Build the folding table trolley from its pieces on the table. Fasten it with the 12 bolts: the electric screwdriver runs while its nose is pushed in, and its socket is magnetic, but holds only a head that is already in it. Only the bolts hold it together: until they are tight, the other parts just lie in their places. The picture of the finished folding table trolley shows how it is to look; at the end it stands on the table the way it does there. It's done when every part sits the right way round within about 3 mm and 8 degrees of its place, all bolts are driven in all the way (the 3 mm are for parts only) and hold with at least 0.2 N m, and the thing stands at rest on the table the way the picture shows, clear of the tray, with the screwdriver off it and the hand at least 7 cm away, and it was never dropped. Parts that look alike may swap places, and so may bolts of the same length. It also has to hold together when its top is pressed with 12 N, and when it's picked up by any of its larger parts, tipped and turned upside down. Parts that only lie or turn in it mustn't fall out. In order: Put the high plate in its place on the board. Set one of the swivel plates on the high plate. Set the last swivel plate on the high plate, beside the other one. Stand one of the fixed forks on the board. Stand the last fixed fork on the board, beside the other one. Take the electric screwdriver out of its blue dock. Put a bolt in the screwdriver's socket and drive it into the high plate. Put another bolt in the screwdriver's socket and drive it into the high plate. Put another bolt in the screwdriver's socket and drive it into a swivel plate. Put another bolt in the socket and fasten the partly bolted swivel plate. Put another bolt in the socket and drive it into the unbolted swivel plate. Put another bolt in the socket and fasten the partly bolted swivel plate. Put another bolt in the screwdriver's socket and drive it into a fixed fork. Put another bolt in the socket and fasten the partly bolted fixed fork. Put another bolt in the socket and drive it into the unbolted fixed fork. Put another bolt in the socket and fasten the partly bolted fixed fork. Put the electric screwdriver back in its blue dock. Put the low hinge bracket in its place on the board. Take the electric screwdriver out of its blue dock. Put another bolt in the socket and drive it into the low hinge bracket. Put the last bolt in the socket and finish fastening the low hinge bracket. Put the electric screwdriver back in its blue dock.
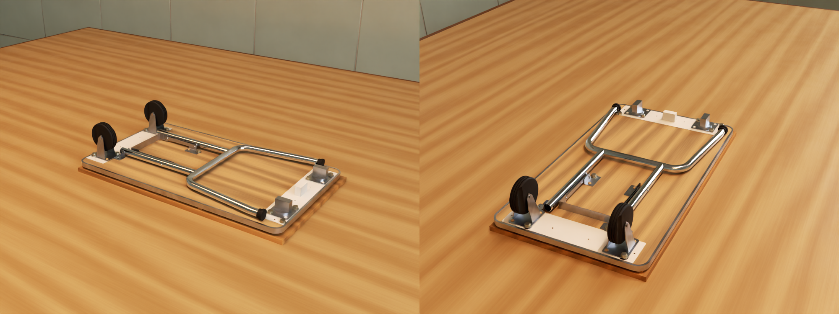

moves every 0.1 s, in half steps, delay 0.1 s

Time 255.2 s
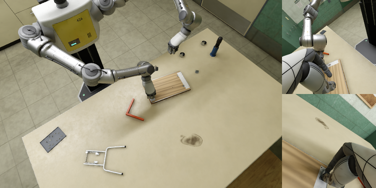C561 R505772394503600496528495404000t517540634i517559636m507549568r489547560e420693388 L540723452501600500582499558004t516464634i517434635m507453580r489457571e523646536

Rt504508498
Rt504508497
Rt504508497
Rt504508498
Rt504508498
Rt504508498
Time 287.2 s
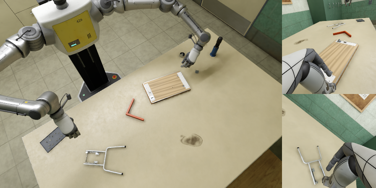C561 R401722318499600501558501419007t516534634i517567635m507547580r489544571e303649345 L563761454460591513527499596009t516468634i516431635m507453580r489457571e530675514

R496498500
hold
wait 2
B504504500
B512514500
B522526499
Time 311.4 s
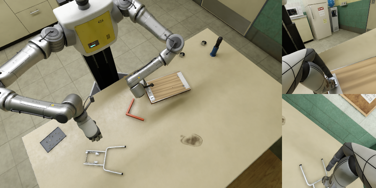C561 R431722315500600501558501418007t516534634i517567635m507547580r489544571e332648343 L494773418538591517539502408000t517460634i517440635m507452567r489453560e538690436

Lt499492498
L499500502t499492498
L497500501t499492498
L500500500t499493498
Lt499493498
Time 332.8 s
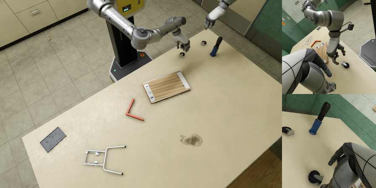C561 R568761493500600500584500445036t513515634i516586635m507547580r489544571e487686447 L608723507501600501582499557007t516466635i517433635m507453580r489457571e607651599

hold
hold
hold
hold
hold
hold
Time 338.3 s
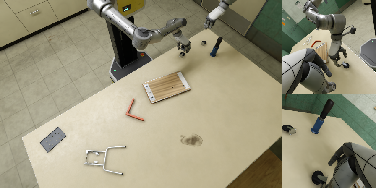C561 R570767494499600500584501445036t513515634i516586635m507547580r489544571e488689449 L608723507501600501582499557007t516466635i517433635m507453580r489457571e607651599

R500540504
R499534502
R497526501
R497518501
hold
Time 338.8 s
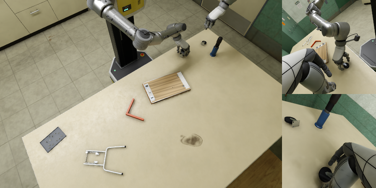C561 R570777495499600500583501445036t513515634i516586635m507547580r489544571e489695453 L608723506501600501582499557007t516466635i517433635m507453580r489457571e607651599

hold
R497498501
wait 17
Rt500502500
Rt501506500i500496500
Rt501509500i500493500
Rt502510500i500490500
Rt501509500i500489500
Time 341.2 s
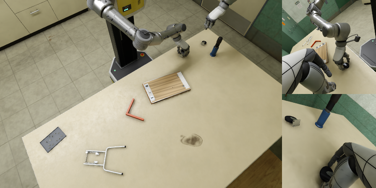C561 R570777495499600500583501445027t514522634i516582636m507547580r489544571e489695453 L608723507501600501582499557007t516466635i517433635m507453580r489457571e607651599

Rt500501499i500496499
Rt500510497i501488497m500500498r500500498
Rt501521494i503479494m500500496r500500497
Rt503527492i504475492r500500497
Rt502526492i504475492m500500497r500500497
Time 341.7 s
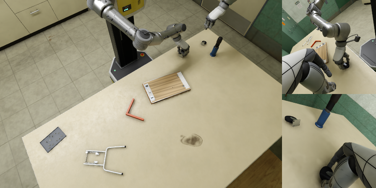C561 R570777495499600500583501445020t515526634i516575635m507547577r489544569e489695453 L608723507501600501582499557007t516466635i517433635m507453580r489457571e607651599

Rt502527492i503473492m500500497r500500497
Rt502527492m500500497r500500497
Rt502527492m500500497r500501497
Rt502528492m500500497r500501497
Rt502528491m500500497r500501497
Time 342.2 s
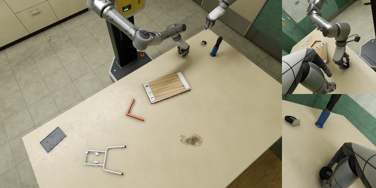C561 R570777495499600500583501445019t515526634i516575635m507547572r489544564e489695453 L608723507501600501582499557007t516466635i517433635m507453580r489457571e607651599

Rt502528491m500500497r500501497
Rt502527491m500501497
Rt502527491i505473491r500501499
Rt502527492r500501499
Rt502527492
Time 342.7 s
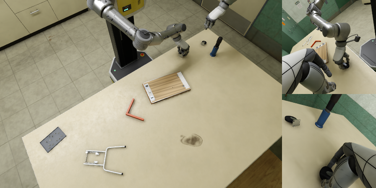C561 R570777495499600500583501445019t515527634i516575635m507548568r489546561e489695453 L608723507501600501582499557007t516466635i517433635m507453580r489457571e607651599

Rt502527492
Rt502527492
Rt502527492
Rt502527492
Rt502527492
Rt502527492
Rt503527491
Rt503527491
Rt503527492
Rt503527492
Rt503527492
Rt503527492
Rt503527492
Rt503527492
Rt503527492
Rt503527492
Rt503527492
Rt503527492
Rt503527492
Rt503527492
Rt504527492
Rt504527492
Rt504527492
Rt504527492
Rt504527492
Rt504527492
Rt504527492
Rt504527492
Rt504527492
Rt504527492
Rt504527492
Rt504527492
Rt504527492
Rt504527492
Rt504527492
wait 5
R497494501 L493498496500498500500t500502499i500498500
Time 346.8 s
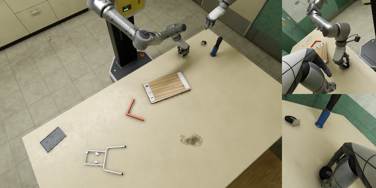C561 R570777495499600500583501445020t515526634i517575635m507548568r489546560e489695453 L608723507501600501582499557007t516466635i517433635m507453580r489457571e607651599

R496476502 L481500481504494500500t499504499i499495500
R496456500501504498500e498484489 L470502462510486499500t499504500
R492436490506514494500 L462504445521470501500
R485428476512526489500 L460504436529454502500
R475432461518540483500 L459502434534446503500
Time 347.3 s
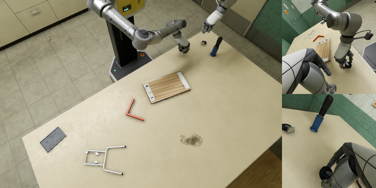C561 R569765493504600504577500437020t515526634i517575635m507548568r489546560e487690448 L601725496497599516567490573013t515470634i516429635m507453580r489457571e609652588

R467440451521548478500 L462502437536444504500e506496421
R463448443522552476500e440516452 L465502440536444504500
R459456441525554476500 L468502442537444502500
R455462436525554476500 L472504447537444502500
R453462432524554477500 L474502448537444502500
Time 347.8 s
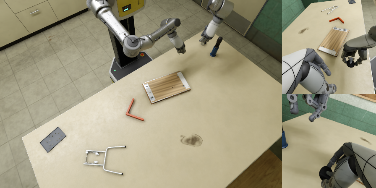C561 R561752479528594517544503410020t515526634i517575635m507548568r489546560e474692438 L592726482480589541528465589013t515470634i516429635m507453580r489457571e610651571

R454464435520550480500 L472502451536444504500e485492419
R458468440519544481500 L472502454535446501500
R463470446515538484500t506527492 L474502455537446502500
R469472452513530487500t506527492 L474504455537444502500
R475474458510522492500t506527492 L474508459537444502500
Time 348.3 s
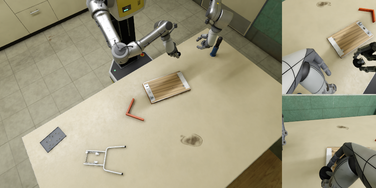C561 R551743463552584517506516401020t515526634i517575635m507548568r489546560e457696429 L585726469452570552485435575013t515470634i516429635m507453580r489457571e606650551

R478476464507516493500t506527492 L473506461536446504500
R479480473503510495500t506527492 L472506466536446504500e473504435
R484484480501506498500t506527492e478500493 L470508469537444502500
R489490491t506527492 L467508470537444502500
Rt506527492 L467508474537446502500
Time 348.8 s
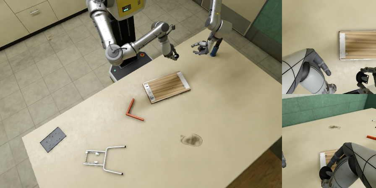C561 R546738455558581515496521402020t515526634i517575635m507548568r489546560e449696425 L577728459424551540459414531013t515470634i516429635m507453580r489457571e599650534

Rt506527492 L465510477534448503500
Rt506527492 L460512484531452503500
Rt506527492 L455516493525462502500
Rt506527492 L453518499519472500500
Rt507527492 L452518505509486501500e489504484
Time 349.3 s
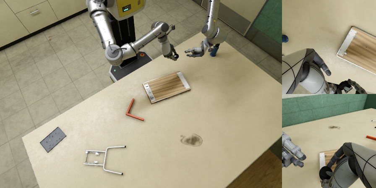C561 R546738454557581514496520402020t515526634i517575635m507548568r489546560e449696425 L566732453410541517457411487013t515470634i516429635m507453580r489457571e595652525

Rt507527492 L455516507
Rt507527492 L462512507500500500500
Rt507527492 L472510506
Rt507527492 L485506505
R499498502t507527492 L493500503
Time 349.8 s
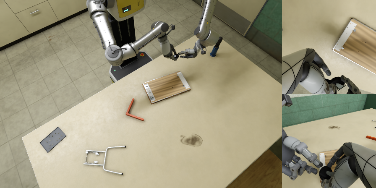C561 R546737454557581514496520402020t515526634i517575635m507548568r489546560e449697425 L556736454409540515458411483013t515470634i516429635m507453580r489457571e593652524

Rt507527492
Rt507527492
Rt507527492
Rt507527492
Rt507527492i502474491
Rt507527492
Rt507527491
Rt507527492
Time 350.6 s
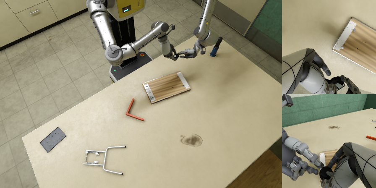C561 R546737454557581514496520402020t515526634i516575635m507548568r489546560e449696425 L556736454409540515458411483013t515470634i516429635m507453580r489457571e593652524

Rt507527492
Rt507527492
Rt507527492
Rt507527492
Rt507527492
Rt507527492
Rt507527492
Rt507527492
Rt507527492
Rt507527492
Rt506527492
Rt506527492
Rt506527492
Rt506527492
Rt506527492
Rt506527492
Rt506527492
Rt506527492
Rt506527492 L497500501
Rt506527492 L493502503497496498500
Rt506527492 L490506505495494497500
Rt506527492 L487504506498496496500
L486502503
L487502501
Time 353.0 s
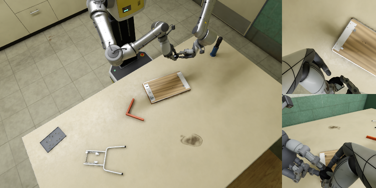C561 R546737455557581514496520402020t515526634i516575635m507548568r489546560e449697425 L554737455410542511457411484013t515470634i516429635m507453580r489457571e594651525

L490502501
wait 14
Rt504527492
Rt504527492
Rt504527492
Rt504527492
Rt504527492
Rt504527492
Rt504527492
Rt504527492
Rt504527492
Rt504527492
Rt504527492
Rt504527492i505473491
Rt504527492
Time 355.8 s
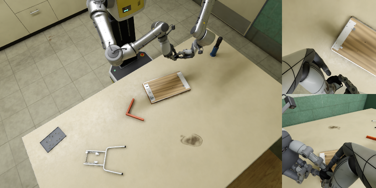C561 R546737454557581514496520402020t515526634i516575635m507548568r489546560e449697425 L553738454410542511457411483013t515470634i516429635m507453580r489457571e594651525

Rt504527492
Rt503527492
Rt504527492
Rt504527492
Rt504527492
Rt504527492
Rt504527492
Rt504527492
Rt504527492
Rt504527492
Rt504527492
Rt504527492 Lt500498500
Rt504527492 Lt501495500i500503500
Rt504527492 Lt501494500i500504500
Rt504527492 Lt501495500
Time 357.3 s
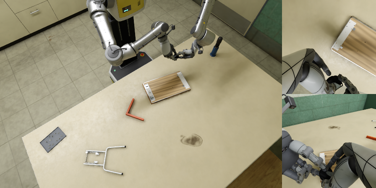C561 R546737454557581514496520402020t515526634i517575635m507548568r489546560e449697425 L553738454410542511457411483011t515468634i516429635m507453580r489457571e594651525

Rt504527492 Lt501495500i501504500
Lt501496500i501504500
Lt501496500i501504500
Lt501496500i500504500
Lt501495500i500504500
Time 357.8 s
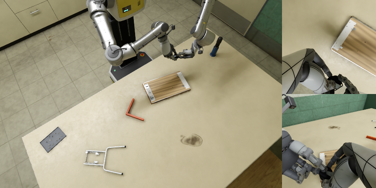C561 R546737454557581514496520402020t515526634i517575635m507548568r489546560e449697425 L553738454410542511457411483001t517461634i517435635m507453580r489457571e594651525

Lt500499500i500502500
Lt501488496i502511496m500500498r500500499
Lt502478491i503521491m500500496r500500497
Lt503472487i505526487
Lt503473487i505525488m500500497r500500497
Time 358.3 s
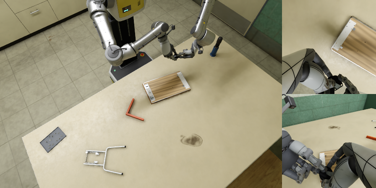C561 R546737454557581514496520402020t515526634i517575635m507548568r489546560e449697425 L553738454410542511457411483000t517459634i517438635m507453578r489457570e594651525

Lt503472488i505526488m500500497r500500497
Lt503472488m500500497r500500497
Lt503472488m500500497r500500497
Lt503472488m500500497r500499497
Lt503473488m500500497r500499497
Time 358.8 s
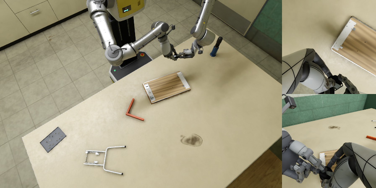C561 R546737454557581514496520402020t515526634i517575635m507548568r489546560e449697425 L553738455410542511457411483000t517458634i518438635m507453574r489457565e594651525

Lt503473488m500500497
Lt503473488m500500497r500499498
Lt503473488m500499497
Lt503473488r500499499
Lt503473488r500498499
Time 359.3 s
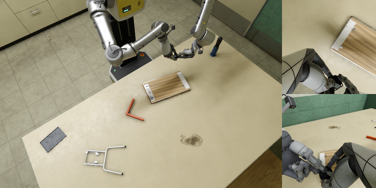C561 R546737454557581514496520402020t515526634i517575635m507548568r489546560e449697425 L553738455410542511457411483000t517458634i518438635m507452568r489454561e594651525

Lt503473488
Lt503473488
Rt506527492 Lt503473488
Rt506527492 Lt503473488
Rt506527492 Lt503473488
Rt506527492 Lt503473488
Rt506527492 Lt503473488
Rt506527492 Lt503473488
Rt506527492 Lt503473488
Rt506527492 Lt503473488
Rt506527492 Lt503473488
Rt506527492 Lt503473488
Rt506527492 Lt503473488
Rt507527492 Lt503473488
Rt507527492 Lt502473488
Rt507527492 Lt502473488
Rt507527492 Lt502473488
Rt507527492 Lt502473488
Rt506523494i502477493 Lt502473488
Rt502510498i500490498 Lt502473488
Rt500499500i501500500 Lt502473488
Ri501501500 Lt502473488
Lt502473488
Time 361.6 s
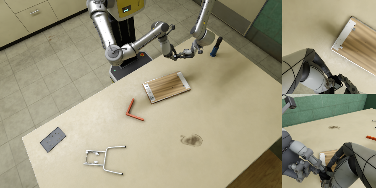C561 R546737454557581514496520402022t514525634i517577636m507548568r489546560e449696425 L553738455410542511457411483000t517458634i518438635m507452568r489453560e594651525

Rt500499500i500501500 Lt502473488
Rt500498500i500501500 Lt502473488
Rt499493500i500506500m500499502r500499502 Lt502473488
Rt498491500i499509500m500499506r500499506 Lt502473488
Rm500500506r500499506 Lt502473488
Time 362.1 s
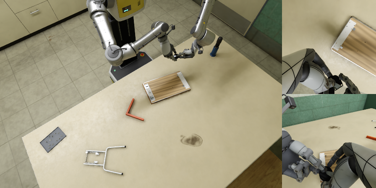C561 R546737454557581514496520402028t514520634i517581636m507548569r489546561e449696425 L553738454410542511457411483000t517458634i518438635m507452568r489453560e594651525

Ri499503500m500500507r500499506 Lt502473488
Rt500499500m500500506r500499505 Lt502473488
Rm500499505r500499505 Lt502473488
Lt502473488i505527487
Lt502473488
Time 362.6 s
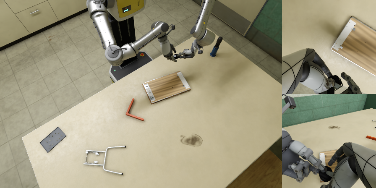C561 R546737454557581514496520402036t513515634i516586636m507547579r489544570e449697425 L553738454410542511457411483000t517458634i518438635m507452568r489453560e594651525

R494494501m500500501 Lt502473488
R488486500 Lt502473488
R482478498 Lt502473488
R481474497 Lt502473488
R484482499 Lt502473488
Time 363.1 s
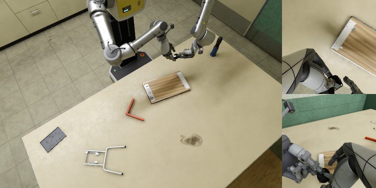C561 R544734454558581514496520402036t513515634i516586636m507547580r489544571e448695424 L553738454410542511457411483000t517458634i517438635m507452568r489453560e594651525

Lt502473488
Lt502473488
Lt502473488
R499498502 Lt502473488
Lt501473488
Lt501473488
Lt501473488
Lt501473488
Lt501473488
Lt501473488
Lt501473488
Lt501473488
Lt501473488
Lt501473488
Lt501473488
Lt501473488
Lt501473488
Lt501473488
Lt501473488
Lt501473488
Lt501473488
Lt501473488
Lt501473488
Lt501473488
Lt501473488
Lt501473488
Lt501473488
Lt500473488
Lt500473488
Lt500473488
Lt500473488
Lt500473488
Lt500473488
Lt500473488
Lt500473488
Lt500473488
Lt500473488
Lt500473488
Lt500473488
Lt500473488
Lt500473488
Lt500473488
Lt500473488
Lt500473488
Lt500473488
Lt500473488
Lt500473488
Lt500473488
Lt500473488
Lt500473488
Lt499473488
Lt499473488
Lt499473488
Lt499473488
Lt499473488
Lt499473488
Lt499473488
Lt499473488
Lt499473488
Lt499473488
Lt499473488
Lt499473488
Lt499473488
Lt499473488
Lt499473488
Lt499473488
Lt499473488
R496492500 L499500497497502498500t499473488
R485478498 L507506478493508493500t499473488
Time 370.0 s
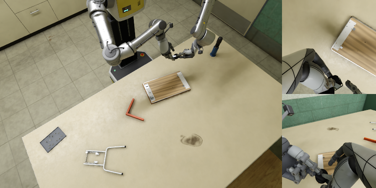C561 R543733454557581514496520402036t513515634i516586636m507547580r489544571e446694423 L553738454410542511457411483000t517458634i517438635m507452568r489453560e594651525

R470462491500496504500 L514512459487516487500t499473488
R456452479495490518500 L518514445479528477500t499473488
R446452466490484531500 L517510440472538470500t499473488
R438462456487476539500 L519508441466542464500t498473488e467490462
R436474447485472542500 L519508444464544463500t498473488
